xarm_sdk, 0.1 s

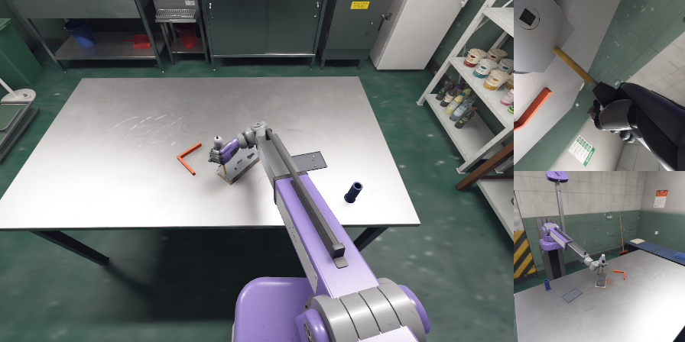R 628 381 150, 19 97 -12, -97 17 -17, 0, tips 36 65 102, 19 32 74, 6 28 74, -8 26 69, -20 27 69. Base. Head 1 55. Camera 27 172 894, 57 1 -82, 2 -100 0
arm.set_servo_cartesian([628.3, 380.9, 149.6, -123.8, 77.9, -44.3])
arm.set_gripper_position(0)
arm.move_thumb(35.7, 65.3, 101.9)
arm.move_index(19.2, 31.5, 73.5)
arm.move_middle(5.7, 28.4, 73.9)
arm.move_ring(-8.4, 26.0, 68.6)
arm.move_little(-20.3, 27.1, 69.4)
base.move(0.0, 0.0, 0.0)
head.move(1.0, 55.0)

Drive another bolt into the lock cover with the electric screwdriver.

arm.set_servo_cartesian([627.7, 380.7, 148.6, -118.1, 78.5, -38.5])
arm.move_thumb(34.1, 70.4, 98.7)
arm.move_index(20.1, 30.5, 64.6)
arm.move_middle(5.8, 28.0, 73.1)
arm.move_ring(-8.3, 28.0, 51.6)
arm.move_little(-18.1, 27.2, 50.4)
head.move(0.9, 55.0)
